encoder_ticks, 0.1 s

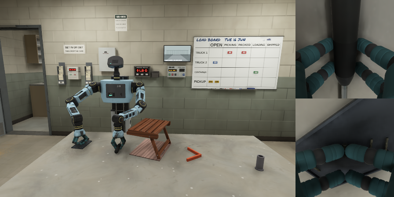R joints 56 37 -74 76 66 -70 -101, 543 -187 1, 10 12 -99, -76 65 0, 0, tips 19 -8 109, 19 8 109, -19 8 109, -19 -8 109. L joints 56 11 -57 52 48 -87 123, 576 124 18, 0 0 -100, 1 -100 0, 23, tips 19 20 130, 19 -19 130, -19 -19 130, -19 20 131. Torso joints 690. Base. Camera 1825 425 625, -98 -6 -18, -6 100 0
2681,2464,1209,2918,2802,1256,898,0,19,-8,109,19,8,109,-19,8,109,-19,-8,109,2680,2174,1404,2637,2600,1062,3443,23,19,20,130,19,-19,130,-19,-19,130,-19,20,131,690,0,0,2048

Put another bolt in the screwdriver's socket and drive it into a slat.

2680,2464,1209,2919,2802,1257,898,8,19,-12,109,19,12,109,-19,11,109,-19,-12,109,2680,2175,1405,2641,2600,1061,3445,8,19,-2,121,19,16,109,-19,17,108,-19,-17,108,690,0,0,2048
